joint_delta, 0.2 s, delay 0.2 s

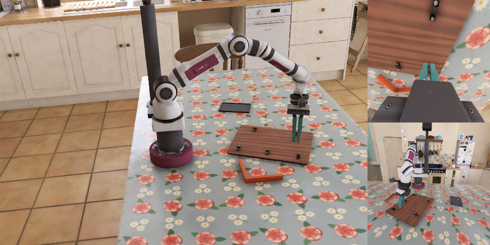R joints -4 57 70 -38 72 -79, 485 -29 54, -9 -27 -96, 96 -29 -1, 6. Camera 45 -1306 819, 1 89 -46, 100 -4 -7

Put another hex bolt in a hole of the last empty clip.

R521550453434544545494
